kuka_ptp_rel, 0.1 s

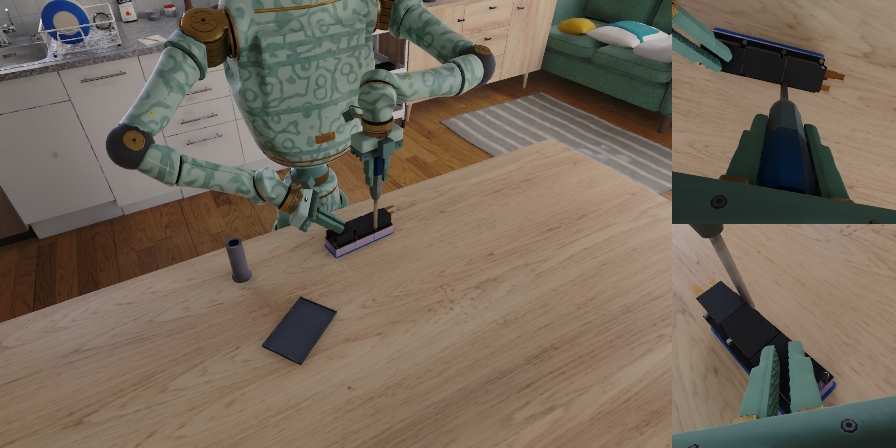R joints 62 51 -112 118 -15 -25 -96, 369 -77 832, 42 71 -57, 86 -51 0, 10. L joints 78 17 -84 106 113 -117 -49, 388 19 952, -1 0 -100, -7 100 0, 29. Torso joints 354. Base. Camera 1135 -427 1517, -71 32 -63, 45 89 -5

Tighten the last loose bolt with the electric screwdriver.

L: PTP_REL {A1 -0.21, A2 -0.01, A3 -0.02, A4 -0.12, A5 -0.27, A6 0.09, A7 -0.17}
L: GRIP(0.0)
